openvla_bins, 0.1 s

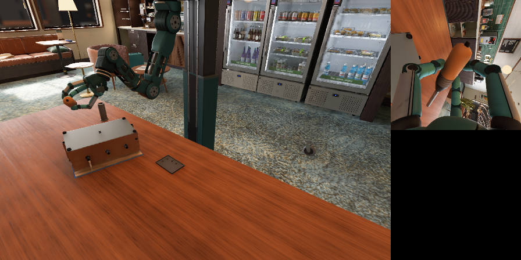R -498 -117 823, -76 59 -26, -57 -81 -17, 35, tips 0 -32 151, 19 11 149, -20 12 150. Base. Camera 616, 1 -87 -50

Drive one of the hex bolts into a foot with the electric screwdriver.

130 130 124 130 125 129 36 128 128 128 128 128 128 128 128 128 128 128 128
